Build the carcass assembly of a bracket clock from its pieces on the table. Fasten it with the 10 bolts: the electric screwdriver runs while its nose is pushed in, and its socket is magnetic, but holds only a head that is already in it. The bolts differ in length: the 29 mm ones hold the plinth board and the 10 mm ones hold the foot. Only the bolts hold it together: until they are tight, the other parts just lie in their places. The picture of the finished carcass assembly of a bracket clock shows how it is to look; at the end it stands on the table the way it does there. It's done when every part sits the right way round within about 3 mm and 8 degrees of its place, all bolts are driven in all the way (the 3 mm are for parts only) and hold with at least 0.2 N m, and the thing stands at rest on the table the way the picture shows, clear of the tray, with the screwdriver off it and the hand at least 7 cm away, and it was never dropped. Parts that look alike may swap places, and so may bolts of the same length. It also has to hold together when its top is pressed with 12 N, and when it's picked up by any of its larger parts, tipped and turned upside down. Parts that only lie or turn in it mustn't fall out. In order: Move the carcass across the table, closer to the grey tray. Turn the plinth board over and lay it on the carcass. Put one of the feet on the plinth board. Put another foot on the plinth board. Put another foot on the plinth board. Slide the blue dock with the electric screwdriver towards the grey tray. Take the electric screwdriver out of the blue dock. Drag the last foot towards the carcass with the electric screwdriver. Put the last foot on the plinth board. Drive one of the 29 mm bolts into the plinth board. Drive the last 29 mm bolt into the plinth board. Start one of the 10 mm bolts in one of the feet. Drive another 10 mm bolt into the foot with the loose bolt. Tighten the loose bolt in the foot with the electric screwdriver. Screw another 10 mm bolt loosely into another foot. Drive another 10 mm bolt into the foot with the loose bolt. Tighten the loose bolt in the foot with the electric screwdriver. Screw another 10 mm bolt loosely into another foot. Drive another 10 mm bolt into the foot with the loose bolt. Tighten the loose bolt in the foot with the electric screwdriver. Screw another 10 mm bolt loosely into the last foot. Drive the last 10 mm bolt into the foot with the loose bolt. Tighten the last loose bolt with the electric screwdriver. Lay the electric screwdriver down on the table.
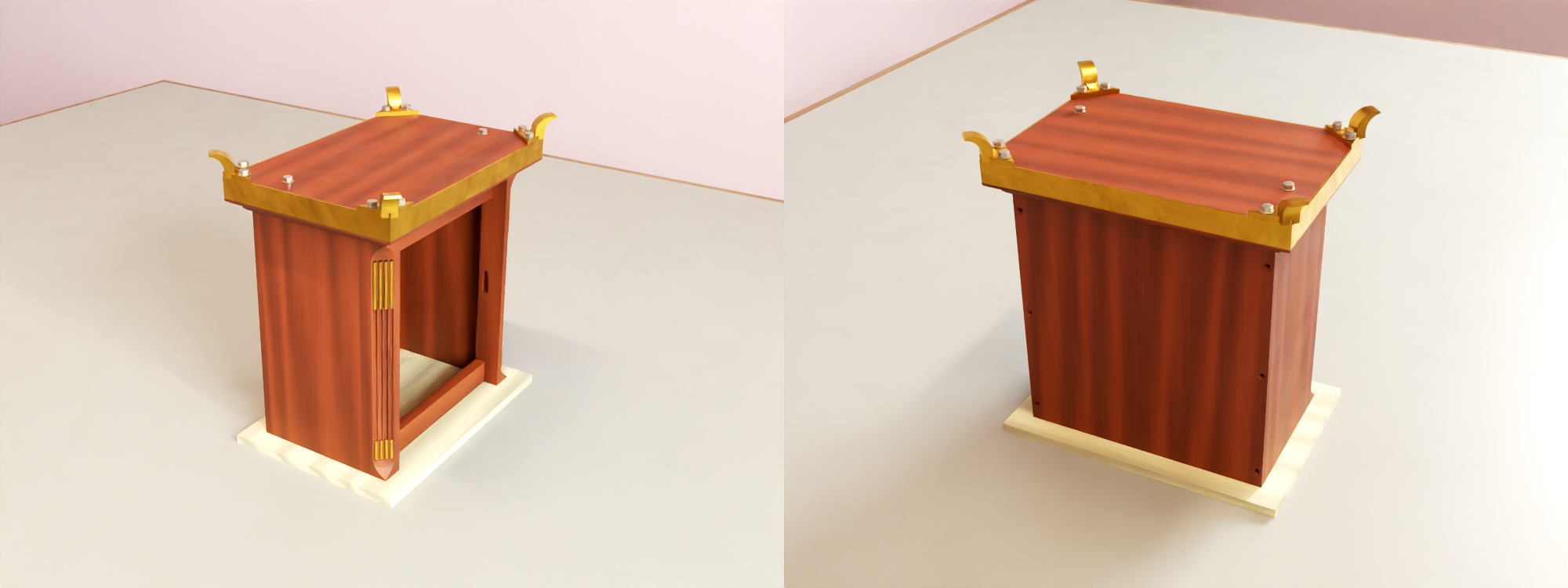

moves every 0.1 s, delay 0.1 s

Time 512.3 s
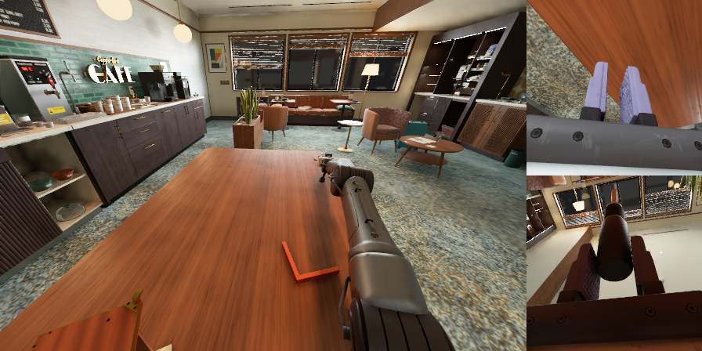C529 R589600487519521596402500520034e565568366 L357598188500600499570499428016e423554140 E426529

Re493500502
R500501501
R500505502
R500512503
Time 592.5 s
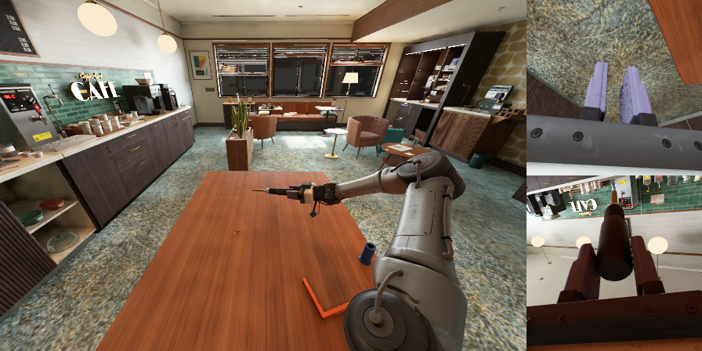C529 R527612419410521539460500408034e601553344 L357600188500600500570500428016e422556139 E426529

Re515521493
Re513521493
Re511521494
Re511520494
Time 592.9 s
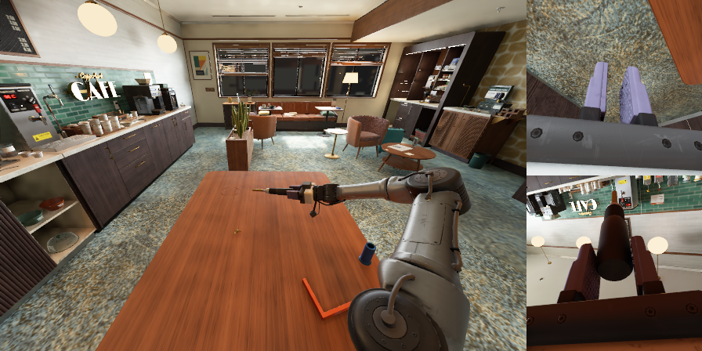C528 R527612419410521539460500408034e607561341 L357600188500600499570499428016e422556139 E426529

Re510520494
Re508520494
Re507520494
Re506516495
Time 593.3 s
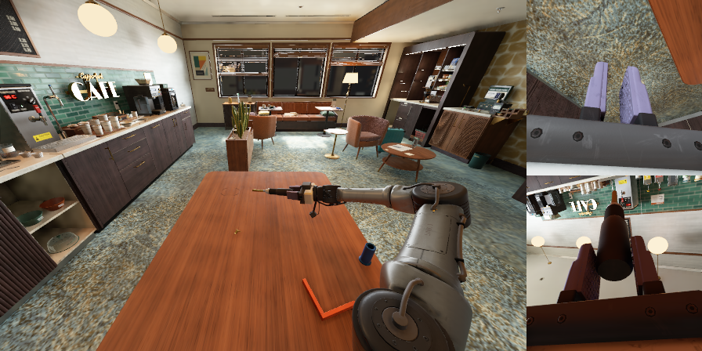C528 R527612419410521539460500408034e611569339 L357600188500600499570499428016e422556139 E426529

hold
hold
hold
hold
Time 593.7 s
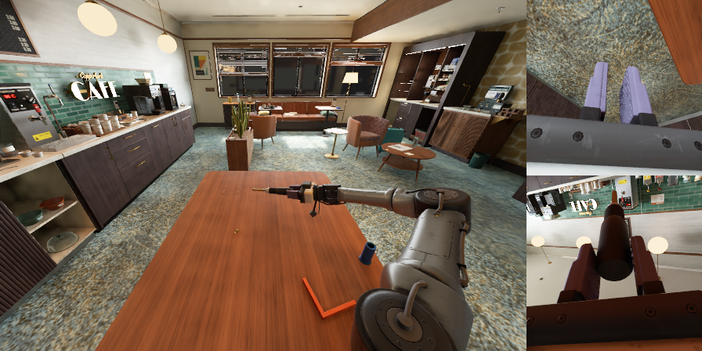C529 R527612419410521539460500408034e612572338 L357600188500600499570499428016e422555139 E426529

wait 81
E506503
E526513
E557530
E591549
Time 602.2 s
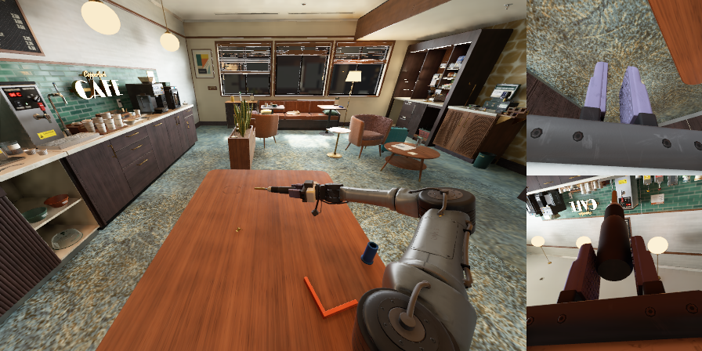C529 R532611418411521541458500409034e615572335 L356599192500600499568499426016e420555141 E427530

E616563
E628569
E623566
E601554
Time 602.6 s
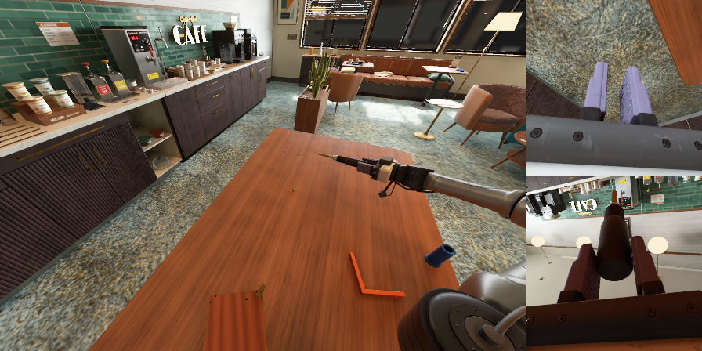C543 R609606389437521574424500435034e650567279 L355594257500600499531499405016e391550184 E452543

E566535
hold
hold
hold
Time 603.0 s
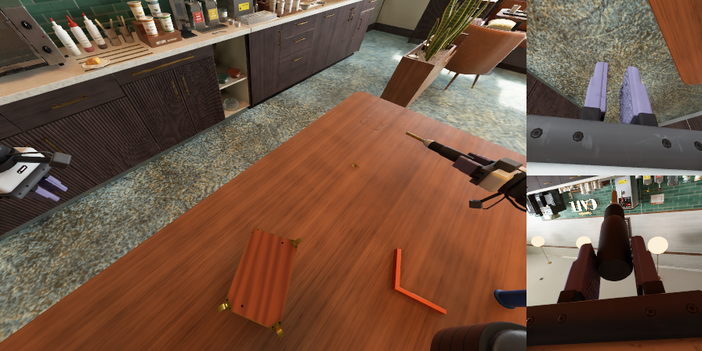C553 R657602343466521592406500466034e657563226 L373590308500600499496499400016e383546227 E472553

hold
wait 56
R500499501
R498498502501500501500
R494496505501500502500
